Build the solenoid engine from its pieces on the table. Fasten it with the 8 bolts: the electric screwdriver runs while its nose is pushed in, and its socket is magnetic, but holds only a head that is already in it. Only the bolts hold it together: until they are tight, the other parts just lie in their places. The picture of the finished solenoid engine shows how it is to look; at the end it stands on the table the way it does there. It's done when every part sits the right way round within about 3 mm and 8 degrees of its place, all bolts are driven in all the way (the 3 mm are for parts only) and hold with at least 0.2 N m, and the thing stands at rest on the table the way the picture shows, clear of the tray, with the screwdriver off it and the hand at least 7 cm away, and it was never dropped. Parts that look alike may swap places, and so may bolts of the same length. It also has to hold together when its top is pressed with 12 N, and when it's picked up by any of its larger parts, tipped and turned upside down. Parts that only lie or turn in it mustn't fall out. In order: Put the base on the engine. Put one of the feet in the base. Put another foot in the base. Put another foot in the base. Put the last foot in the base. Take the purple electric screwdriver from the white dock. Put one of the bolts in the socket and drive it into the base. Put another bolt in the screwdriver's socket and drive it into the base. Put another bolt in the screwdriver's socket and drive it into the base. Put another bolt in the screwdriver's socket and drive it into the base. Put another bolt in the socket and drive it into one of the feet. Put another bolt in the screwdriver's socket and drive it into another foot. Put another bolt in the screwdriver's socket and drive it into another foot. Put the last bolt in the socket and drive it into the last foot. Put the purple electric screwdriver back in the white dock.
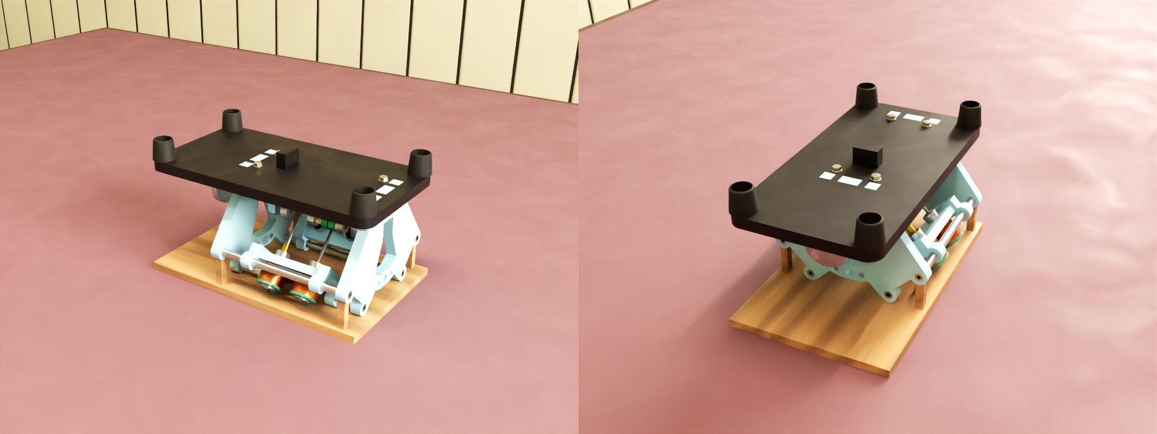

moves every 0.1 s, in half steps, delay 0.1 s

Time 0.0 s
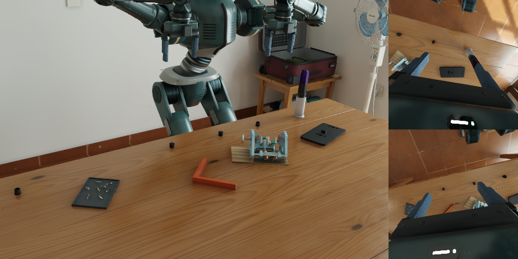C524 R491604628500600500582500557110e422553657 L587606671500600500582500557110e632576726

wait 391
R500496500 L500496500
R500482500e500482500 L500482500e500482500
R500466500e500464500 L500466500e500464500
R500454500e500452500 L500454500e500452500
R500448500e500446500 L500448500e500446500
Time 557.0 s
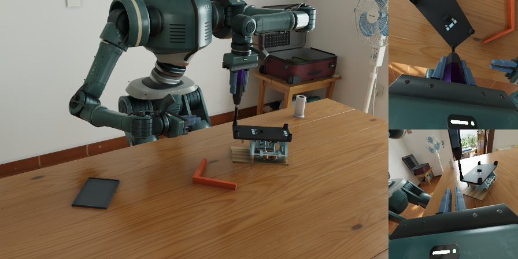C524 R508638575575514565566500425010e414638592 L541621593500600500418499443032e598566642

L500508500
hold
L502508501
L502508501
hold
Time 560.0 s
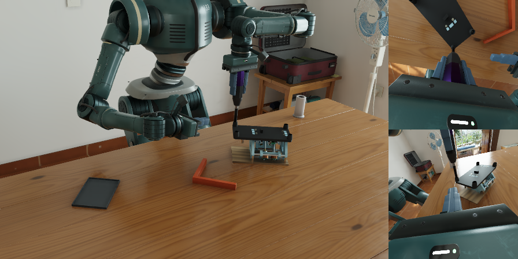C524 R520639571569519570572500430000e427637582 L541622593500600500418500443032e598571641

R592500471491484509500
R594500472492484507500
R586504477492484507500 L502510501
R574510482492488507500
R559516492493492505500
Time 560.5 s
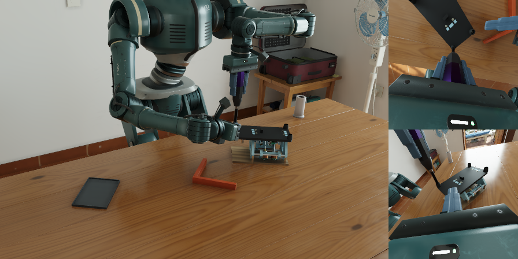C524 R542639564556528578581500441000e451629571 L541622593500600500418499443032e598571641

R547522506496494503500
R537522520497498501500
R529518530
R524518532 L500508500
R520518530
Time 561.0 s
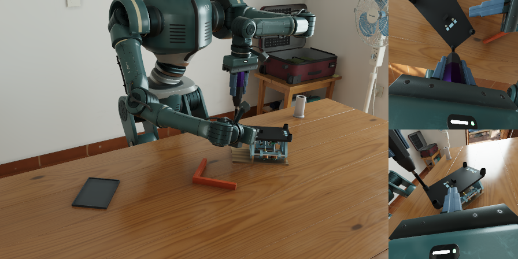C524 R553645570553531579583500444000e465626572 L541622593500600500418500443032e598572641

R513516521 L500510500
R506514510
R503510504
R502510501
R500508500
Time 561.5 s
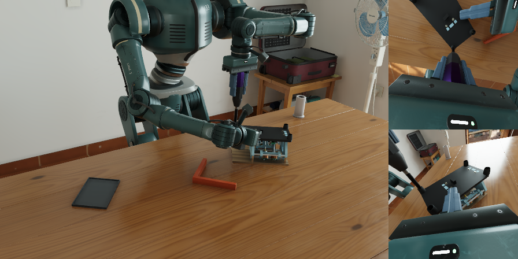C524 R555648573553531579583500444000e465628573 L541622593500600500418500443032e598572641

R498508499
hold
L502508501
hold
hold
hold
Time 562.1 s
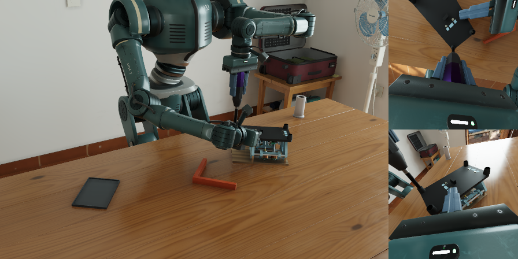C524 R555648573553530579583499444000e466628574 L541622593500600499418499443032e598572641

hold
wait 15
L500510500
hold
hold
hold
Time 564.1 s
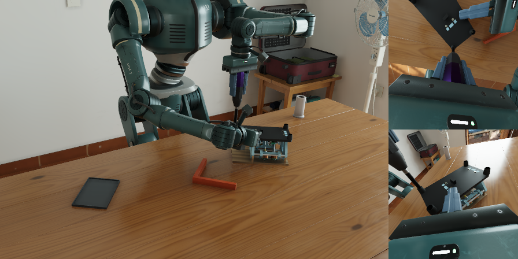C524 R555648573553530579583499444000e466628574 L541622593500600500418500443032e598572641

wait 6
L500508500
L500504500
L500500500
L500494500
L500484500
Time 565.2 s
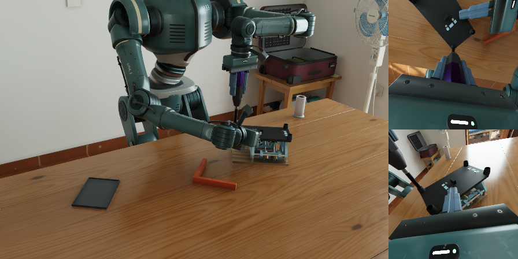C524 R555648573553530579583499444000e466628574 L541622593500600500418500443032e598571641

L502472501
L507460508
R498506499 L514458517
R497500496 L528466532
R496490491 L544476545
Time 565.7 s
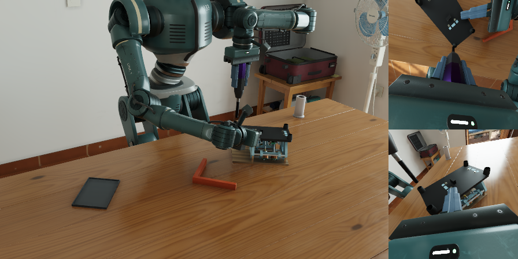C524 R555648573553530579583499444000e465628573 L543613596500600500418500443032e601567645

R487476479 L559486558
R475466467500500500530 L569494569
R458460460 L569500573
R444452457e467492481 L569502573
R430446461 L571502574
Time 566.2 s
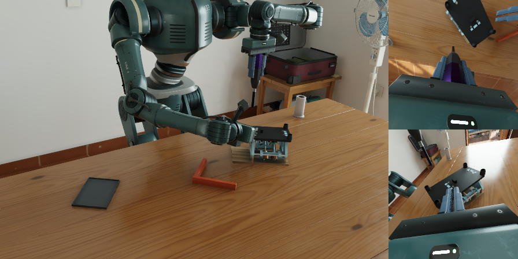C524 R548640565553531579583500444014e460625569 L561611613500600500418500443032e613569670

R424444469 L574502573
R430448477 L572504572
R441456483 L569506573
R456468489 L568504570
R469482494 L563502567
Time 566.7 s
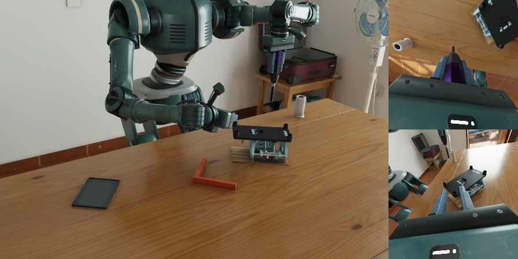C524 R530626557554531579583500444030e446623565 L581613634500600500418500443032e614572702

R486492497 L558504569
R497498498 L556504572500498500500
L557504575
L557506578
L557504578
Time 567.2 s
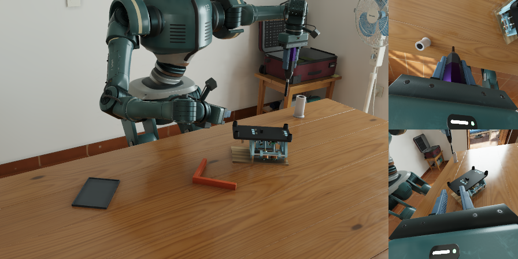C524 R527624557553531579583500444030e445623565 L597614654499600499418499443032e604573730

L557502578
L559504574
L559508570e455504548
L548520557
L535532540
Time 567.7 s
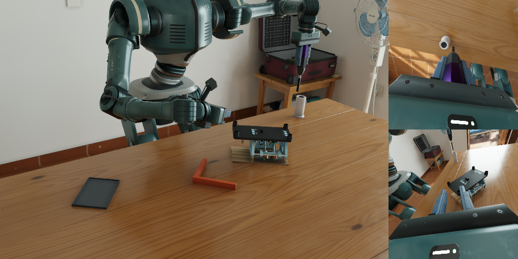C524 R527625557553531579583500444030e445624565 L612616673499600499418499443032e593573745

L518544521501500498500
L507556508
L502558501e499502502
L498558499
L497554496
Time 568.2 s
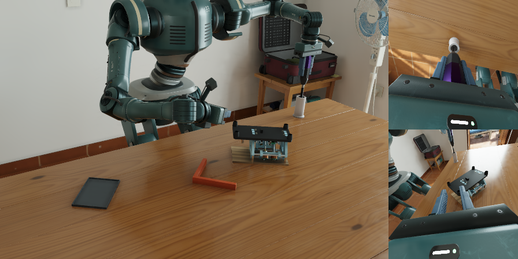C524 R527624557553531579583500444030e445624565 L617631679500600500418500443032e589572748

L497546496
L498534499
L497526501
L498518499
L500510500
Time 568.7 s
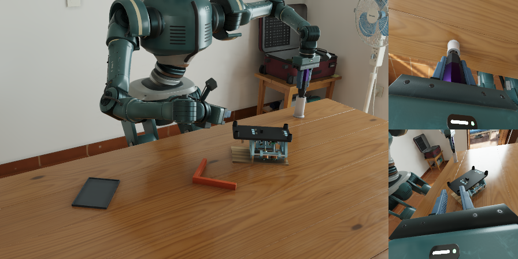C524 R527624557553531579583500444030e445624565 L617642678500600500418500443032e590572747

L500506500
L500504500
hold
hold
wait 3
L500504500502500501520
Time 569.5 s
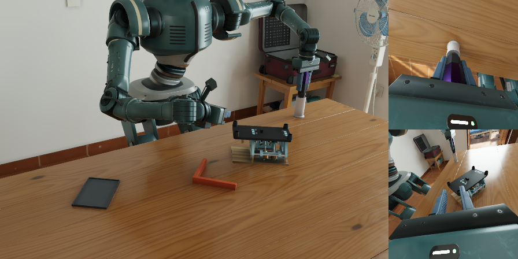C524 R527624557553531579583500444030e445624565 L617644678500600500418500443032e591572747

hold
R500500500
hold
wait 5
L500498500
L500492500
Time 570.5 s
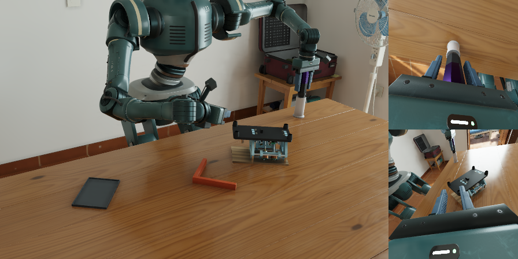C524 R527624557553531579583500444030e445624565 L617644678500600500418500443052e591572746

L501472498
L501448498
L500434500
L500426500
L500426500
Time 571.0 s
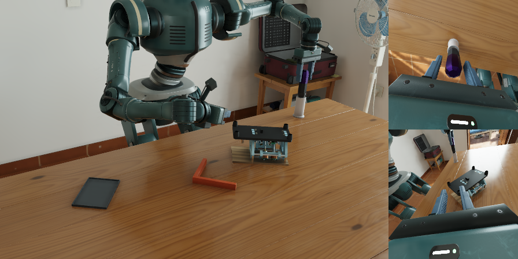C524 R527624557553531579583500444030e445624565 L617629678500600500418500443052e589571748

L498432499
L500446500
L501462498
L501480498e504508497
L500494500
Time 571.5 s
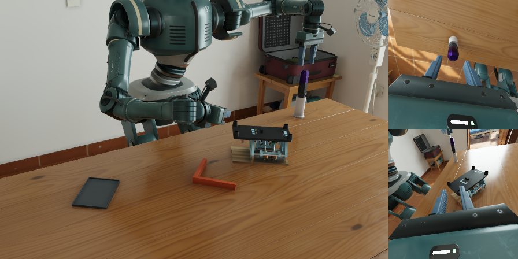C524 R527624557553531579583500444030e445624565 L617616678500600500418500443052e590572747

hold
hold
hold
hold
hold
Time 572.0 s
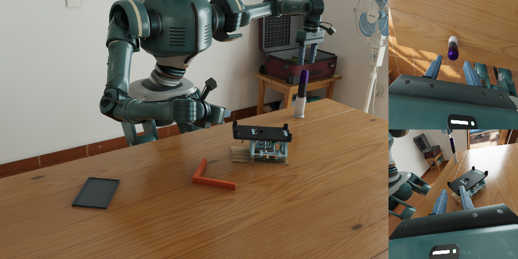C524 R527624557553531579583500444030e445625564 L617616678500600500418500443052e590573747

hold
hold
hold
hold
hold
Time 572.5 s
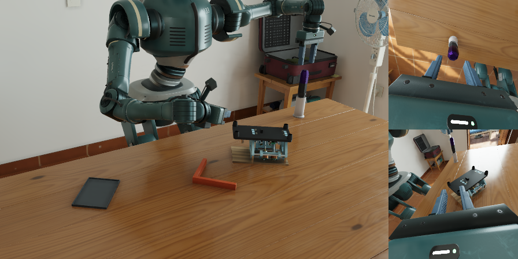C524 R527624557553531579583500444030e445625565 L617616678500600500418500443052e590573747

done
